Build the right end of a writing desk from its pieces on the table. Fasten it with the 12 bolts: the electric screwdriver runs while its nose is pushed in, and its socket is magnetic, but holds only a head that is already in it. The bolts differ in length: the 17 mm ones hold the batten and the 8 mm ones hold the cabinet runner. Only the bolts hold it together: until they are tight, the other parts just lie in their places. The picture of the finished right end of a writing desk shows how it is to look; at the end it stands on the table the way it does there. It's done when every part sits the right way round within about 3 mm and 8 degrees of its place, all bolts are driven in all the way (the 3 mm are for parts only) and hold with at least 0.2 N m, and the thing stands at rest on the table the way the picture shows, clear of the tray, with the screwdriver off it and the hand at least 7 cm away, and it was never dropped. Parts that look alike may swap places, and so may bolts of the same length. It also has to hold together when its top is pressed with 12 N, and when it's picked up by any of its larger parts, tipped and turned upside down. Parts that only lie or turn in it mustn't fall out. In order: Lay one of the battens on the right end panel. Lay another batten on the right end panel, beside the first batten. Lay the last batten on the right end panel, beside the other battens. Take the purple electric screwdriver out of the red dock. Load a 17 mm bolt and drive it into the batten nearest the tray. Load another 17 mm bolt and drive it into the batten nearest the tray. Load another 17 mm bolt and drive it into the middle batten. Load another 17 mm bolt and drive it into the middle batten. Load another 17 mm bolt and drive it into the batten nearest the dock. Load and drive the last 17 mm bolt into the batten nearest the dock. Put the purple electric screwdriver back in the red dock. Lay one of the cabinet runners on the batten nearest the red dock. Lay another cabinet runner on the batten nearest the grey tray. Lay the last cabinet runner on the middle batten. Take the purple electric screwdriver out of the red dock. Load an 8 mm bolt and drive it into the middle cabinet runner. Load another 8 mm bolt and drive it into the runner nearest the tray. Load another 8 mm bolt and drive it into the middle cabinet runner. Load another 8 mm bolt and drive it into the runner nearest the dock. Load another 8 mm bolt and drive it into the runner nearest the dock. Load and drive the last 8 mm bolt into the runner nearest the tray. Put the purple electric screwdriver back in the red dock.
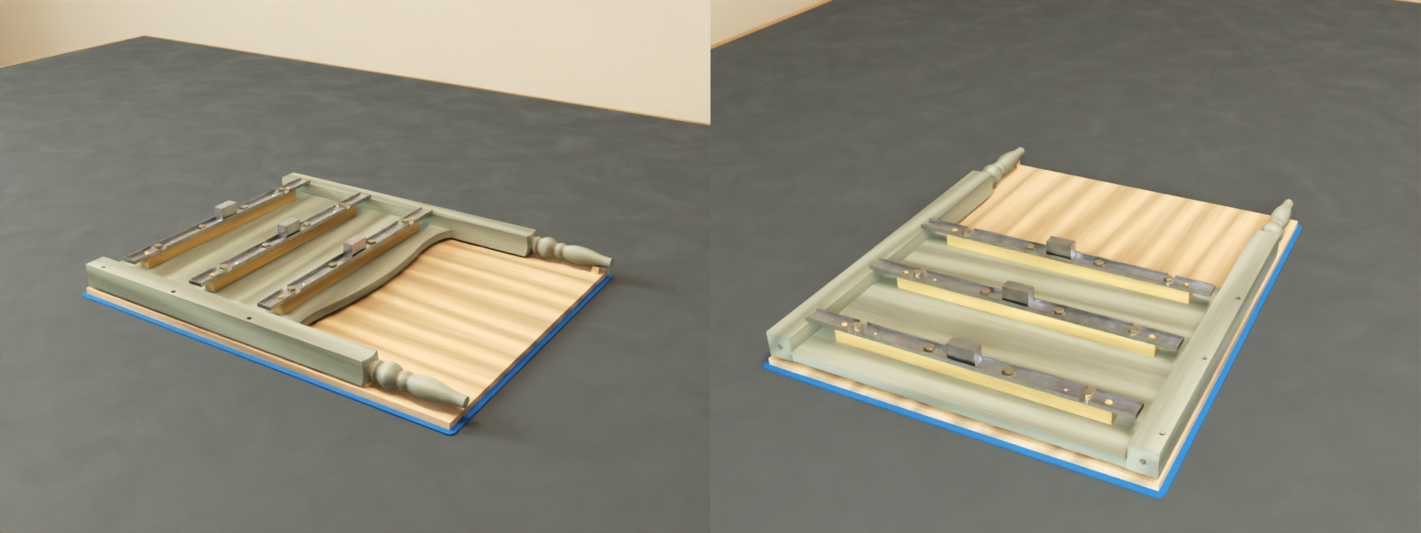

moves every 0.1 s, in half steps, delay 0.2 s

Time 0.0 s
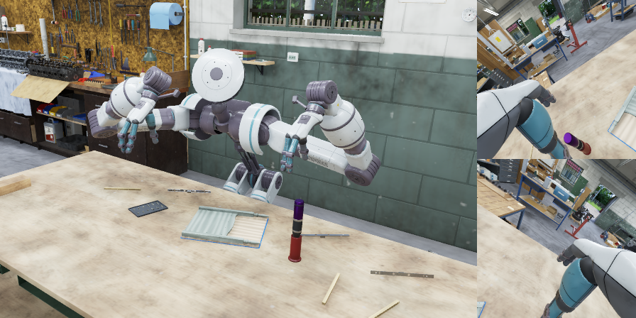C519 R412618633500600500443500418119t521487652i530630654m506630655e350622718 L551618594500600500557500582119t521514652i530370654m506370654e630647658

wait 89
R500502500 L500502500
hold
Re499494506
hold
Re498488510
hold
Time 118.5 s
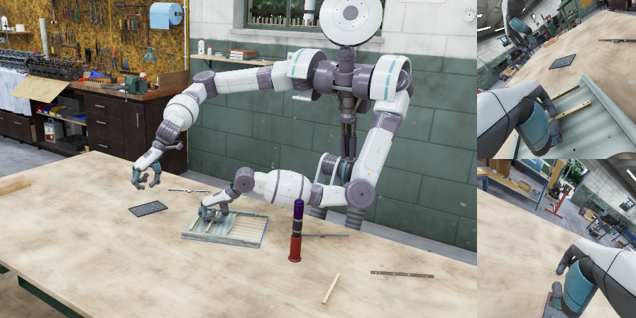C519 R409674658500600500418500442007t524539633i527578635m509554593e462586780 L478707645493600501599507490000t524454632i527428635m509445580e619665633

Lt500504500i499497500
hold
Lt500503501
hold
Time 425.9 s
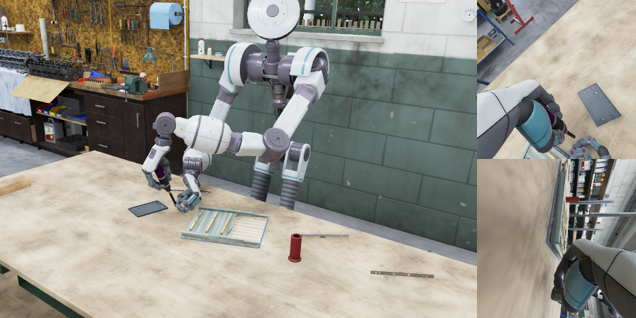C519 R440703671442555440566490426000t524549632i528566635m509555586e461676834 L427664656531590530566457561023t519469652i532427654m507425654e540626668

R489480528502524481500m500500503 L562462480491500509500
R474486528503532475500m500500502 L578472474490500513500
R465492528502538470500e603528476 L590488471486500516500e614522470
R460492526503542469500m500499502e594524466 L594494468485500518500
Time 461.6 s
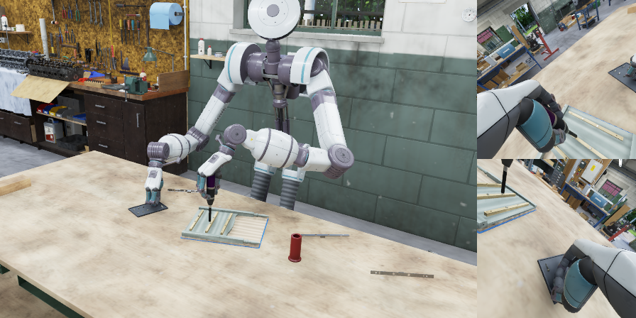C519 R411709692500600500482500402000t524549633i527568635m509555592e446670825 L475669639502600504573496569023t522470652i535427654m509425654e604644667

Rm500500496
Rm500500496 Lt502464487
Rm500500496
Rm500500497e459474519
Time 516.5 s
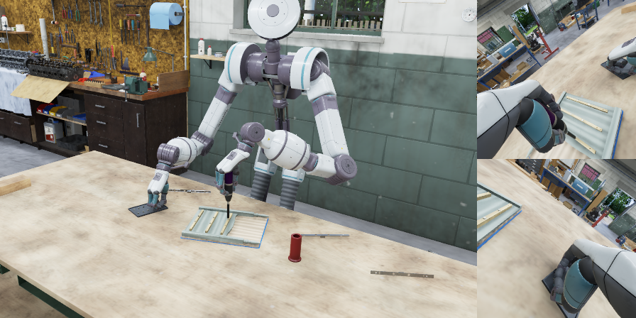C519 R416709684500600500458500409000t524549633i528567635m509554592e452674818 L493669649502600504573496569023t521470652i533427654m508425654e614660687

hold
Rt500502499
Rm500500496
Rm500500496
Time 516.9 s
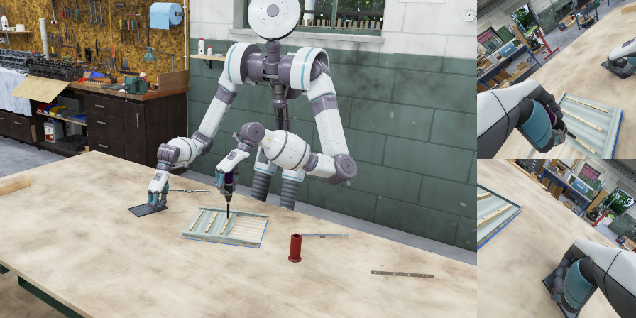C519 R417709684500600500458500409000t524549633i528566635m509554589e453674818 L493669649502600504573496569023t521470652i533427654m508425654e614660687

Rm500500496
Rm500500497
R500498500 L500494500
R500492500500498500500 L497486501
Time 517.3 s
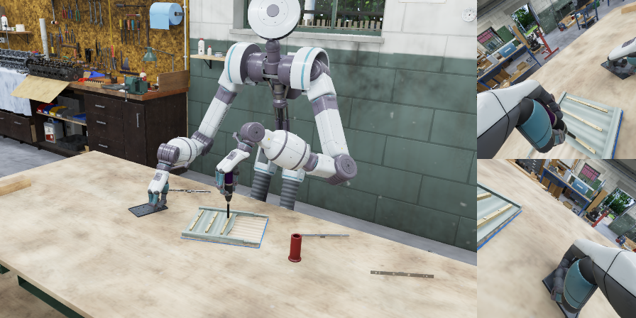C519 R417709684500600500458500409000t524549633i528566635m509555585e453674818 L493669649502600504573496569023t521470652i533427654m508425654e614660687

R503482497499496502500 L493474501
R509476495499494506500 L481460503501500498500
R517474492496488514500 L465448504504500495500
R523478488495480522500 L449440506505500494500
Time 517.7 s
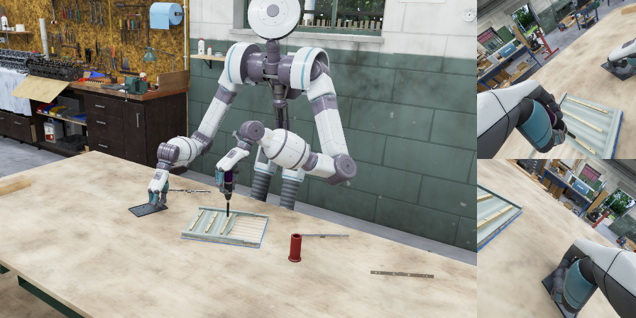C519 R417708684499600499459499409000t524549633i528565635m509555583e452674818 L492667649501600504573497569023t521470652i533427654m508425654e612659685

R525490487494472528500 L436436506509500491500m500520490
R531498485492466532500 L424438507511500490500
R533502486491464533500 L413446507511500490500
R533502486491464535500 L411456508510500487500
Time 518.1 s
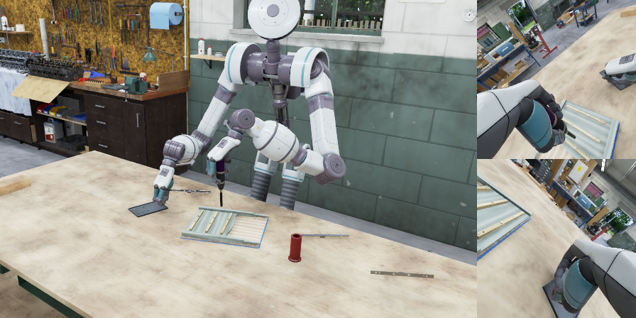C519 R421703681482598494476490404000t524549633i528565635m509555583e449672821 L480653650507599509572489568023t521470652i534427654m509425654e590654677

R533502486491462535500 L408470509510500487500m497520490
R531502485491462535500t500503499 L406484510512500488500
R530504487491464533500 L403500511511500490500e406458490
R530504487491464533500 L404512509511500490500e429440472
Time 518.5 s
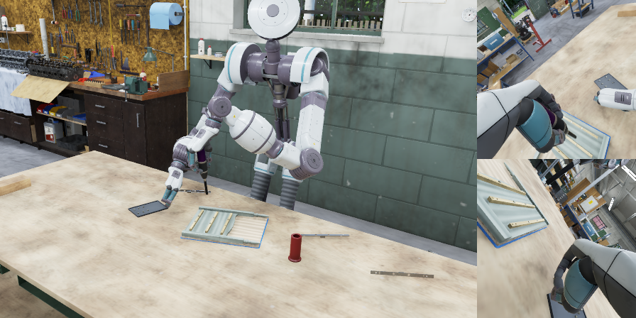C519 R427703677460590480506481402000t524549633i528565635m509555583e446670827 L462646652516597518571476567023t521470652i534427654m510425655e565646673

R528504486491462535500 L411526508511500490500e446426460
R528506486489462534500 L418540507510500492500e454424462
R528508486491462533500 L422552507508500493500e459430468
R525508487491464533500t501502499 L429558505507500494500e458444481
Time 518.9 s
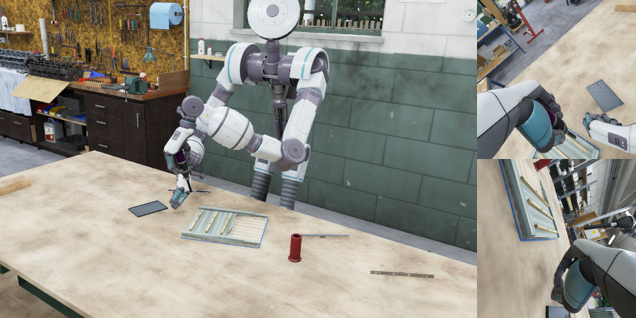C519 R433704673446576463537481409000t524550633i528565635m509555583e441667830 L442650654525593526568464564023t521470652i534427654m510425655e550632666

R520508489491468529500 L444556503506498496500
R519510493494474524500 L459550503505498498500
R510502493494482517500 L477536503
R506500496498488510500 L490524502t504463487
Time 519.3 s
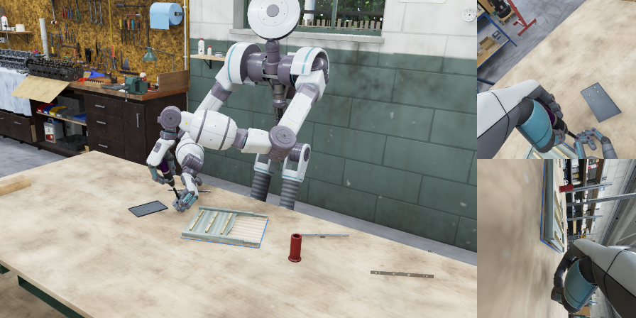C519 R438705670442561446559487421000t524550633i528565635m509555583e436663831 L430660655530590531566457562023t521470652i534427654m509425655e542624665

hold
L500502500
R500500500
hold
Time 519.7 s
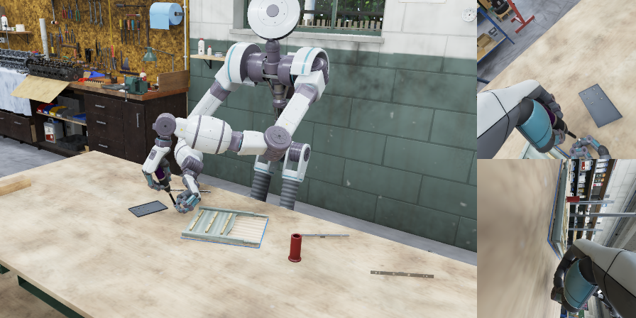C519 R440705669442555440568491427000t524550633i528565635m509555583e433661831 L426666656530590532565456562023t521470652i534427654m509425655e540626667

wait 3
R500500500
L500498500t505463487
hold
L500500500e504496495
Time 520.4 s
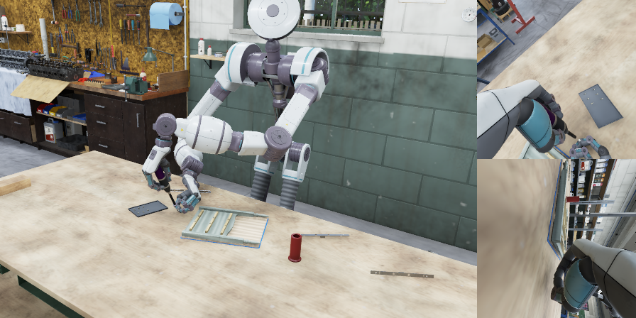C519 R439705669442555440568491427000t524550633i528565635m509555583e433661831 L426666656530590532566456562023t521470652i534427654m509425655e540626667

L503504503
L505510509
L509518515
L510522516
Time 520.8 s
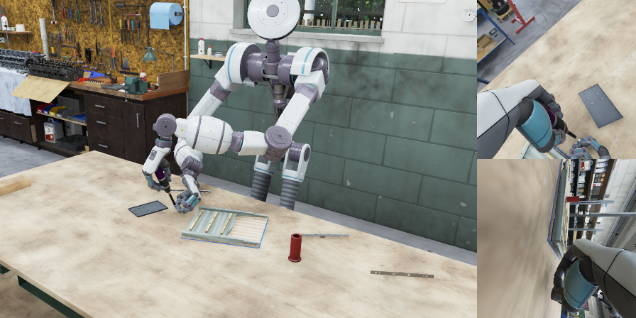C519 R439705669442555440568491427000t524550633i528565635m509555583e432661831 L427667656530590532566456562023t522470652i534427654m509425655e541626667

L509520513
L507516510
R500498500 L504510506
L501508503
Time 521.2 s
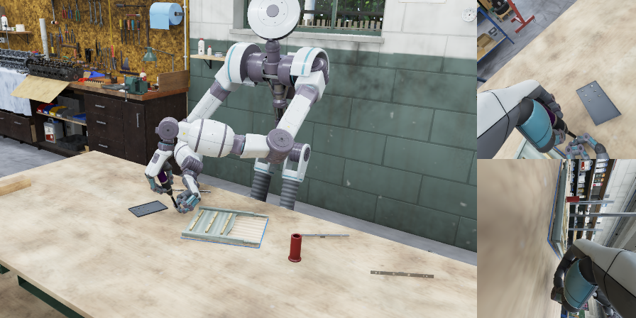C519 R439705669442555440568491427000t524550633i528565635m509555583e432661831 L428672659530590532565456562023t522470652i534427654m509425655e543630668

L501504503
L501504503
hold
hold
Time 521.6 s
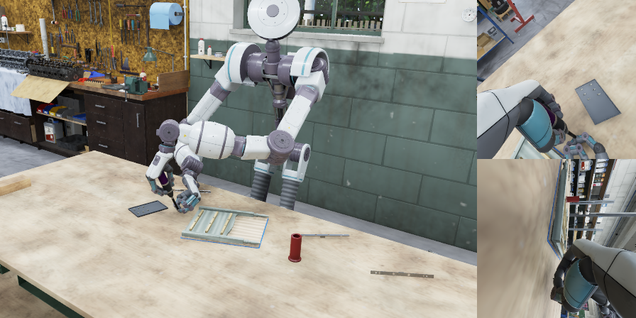C519 R439705669442555440568491427000t525549633i528565635m509555583e432661831 L429674660530590532566456562023t522470652i534427654m509425654e543630668

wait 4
L500500500
L500500500503506503500
L500500500506518507500i497512496
L504498502509528509500
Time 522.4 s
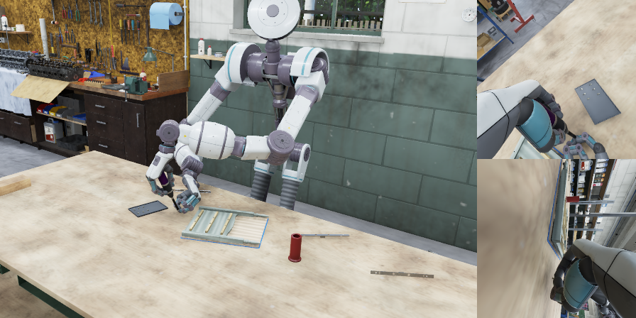C519 R439705669442555440568491427000t525549633i528565636m509555583e433661831 L429674660530590532566456562023t522470652i534427654m509425654e543630668

L504496502511534509500m498521489
Rt499502499 L503498503512534512500
L502498505512534512500
L500498504512534512500
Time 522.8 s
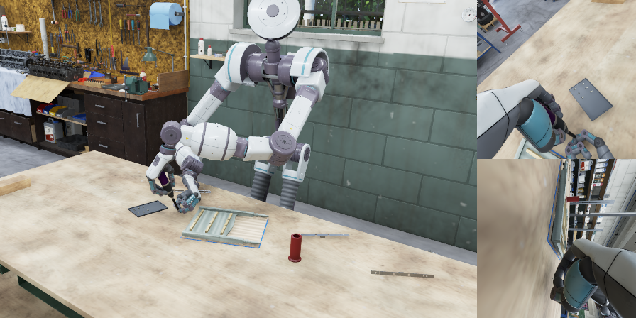C519 R439705669442555440568491427000t525550633i528565636m509555583e432661831 L429674660531590531580458543023t522470652i533427654m509425654e546631668

R500498500 L496498505512534512500
L496500505513534510500
R500502500 L497500503511534509500
L498500499510532511500
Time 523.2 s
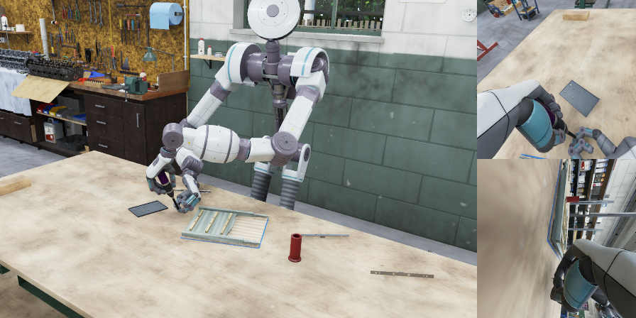C519 R439705669442555440568491427000t525549633i528565636m509555583e432661831 L429673661531590530590462521023t522470652i533427654m509425654e546631667

R500500500 L499500497512532512500
Ri501497498 L502498496513534510500t503463486
R500496500 L503498499513534510500
L504498502507524508500
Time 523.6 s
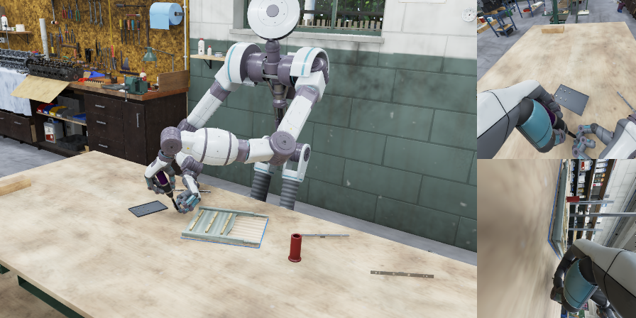C519 R440705669442555440568491427000t525549633i528566636m509555583e433661831 L428674661531590530595470491023t522470652i533427654m509425654e543630668

L503498503498496499500t503463487
L501498503493474492500
L500498500490466489500
L501500498490464489500
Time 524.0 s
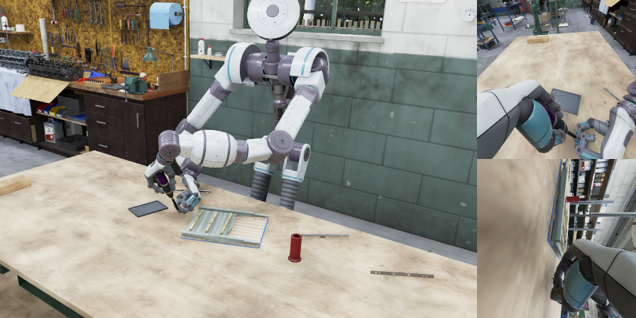C519 R439705669442555440568491427000t525549633i528565635m509555583e432661831 L429674661531590530595473483023t522470652i533427654m509425654e544630668

R500500500 L500500500490464489500
L502502501490464489500
L500500500488466488500
L501498498488466488500
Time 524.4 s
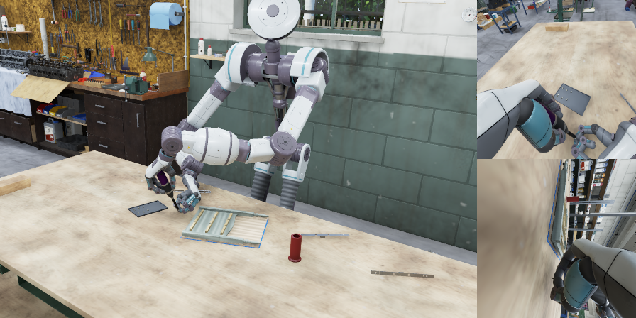C519 R440705669442555440568491427000t525549633i528565635m509555583e433661831 L429674660531590531593465509023t522470652i533427654m509425654e546632668

Ri500498499 L500498500490464489500
L503500499489464491500
L503500499487466490500
L501498498488466488500
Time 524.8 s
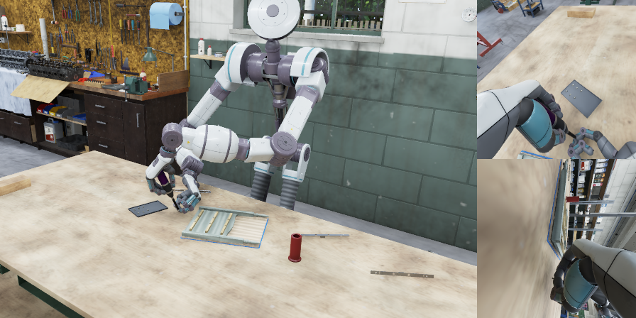C519 R440705669442555440568491427000t525549633i528565635m509555583e433661831 L429674660531590532586459532023t522470652i533427654m509425654e546632668

L500498500488464488500t502463487
L499500502493474492500
L499500502500502500500
L499498502507524508500
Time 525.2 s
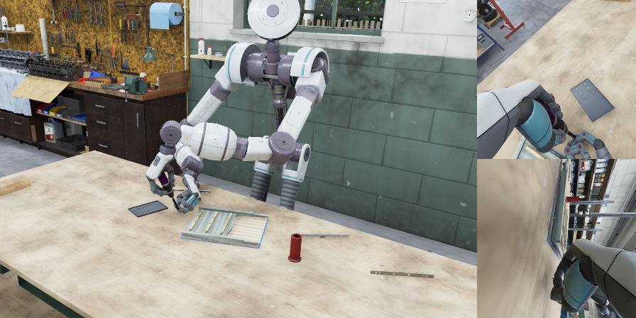C519 R440705669442555440568491427000t525549633i528565635m509555583e433661831 L429674660530590532569457558023t522470652i533427654m509425654e544632669

L501498503510534511500
L501500503510534511500
L499498502510534511500
L500498500511528509500
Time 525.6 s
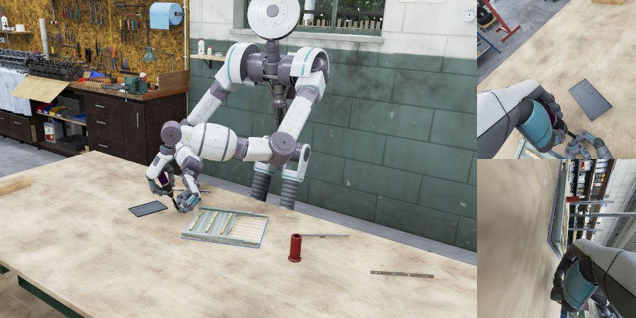C519 R440705669442555440568491427000t525549633i528565635m509555583e433661831 L429674660530590531580458543023t521470652i533427654m509425654e546632668

L500498500506516505500
L502500501
hold
hold
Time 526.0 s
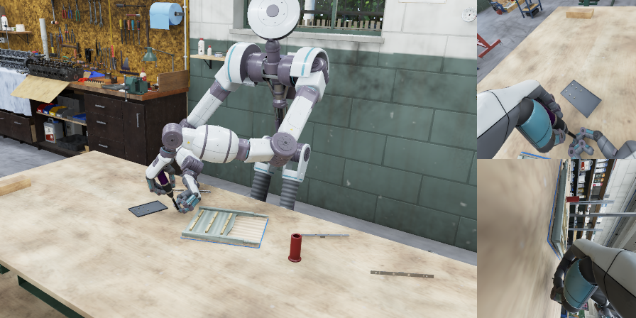C519 R440705669442555440568491427000t525550633i528565635m509555583e433661831 L429674660531590531588461527023t521470652i533427654m509425654e546632668

hold
hold
Le469566574
L500498500500496500500
L500500504498490495500
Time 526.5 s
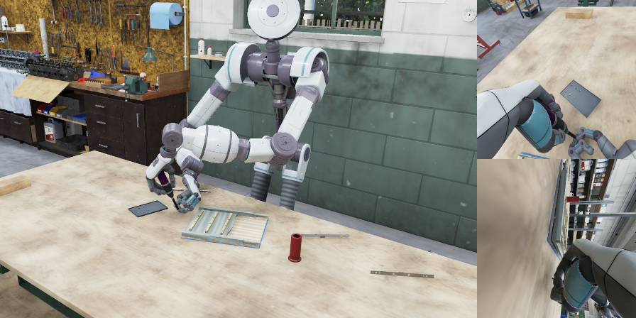C519 R440705669442555440568491427000t524550633i528565635m509555583e433661831 L429673660530590531588461527023t521470652i533427654m509425654e544636673

R498496499 L497486497492482494500e496488494
R501500498 L497486497491474491500e501478483
R502504501500500500500t500502499 L499488493490470489500e497478481
L496482494490468489500e492476483
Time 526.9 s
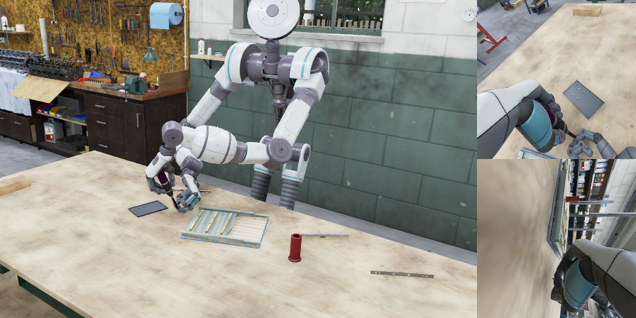C519 R439705669442555440568491427000t524550633i528565635m509555583e433661831 L428673660530590532584459536023t521470652i533427654m509425655e542640677

L492480494491470491500e492470479
L492480490491474491500e489466480
L491482487494482495500
L490484489497492497500
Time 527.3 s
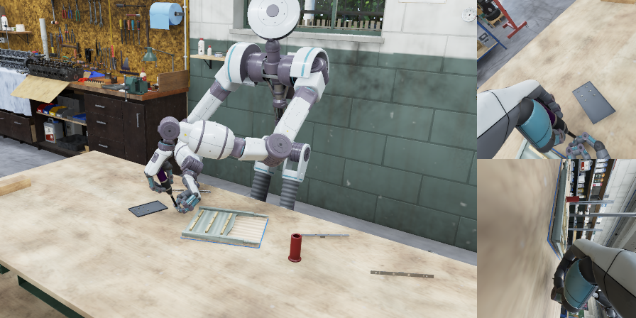C519 R439705669442555440568491427000t524550633i528565635m509555583e433661831 L427669659530590532570457557023t521470652i533427654m509425655e541634673

L491486491498498499500
hold
hold
hold
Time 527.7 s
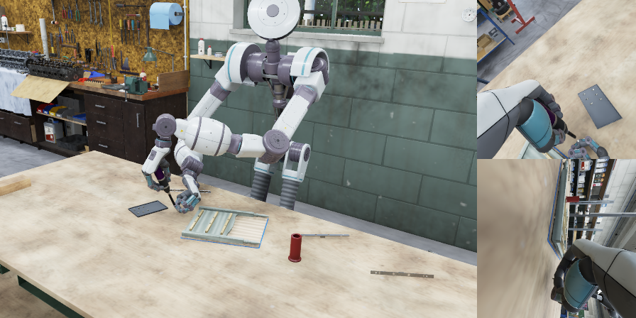C519 R439705669442555440568491427000t524550633i528565635m509555583e433661831 L425667656530590532566457562023t521470652i533427654m509425655e538630672

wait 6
L500498500
L502500501
L506506505
L509512509
L514520513
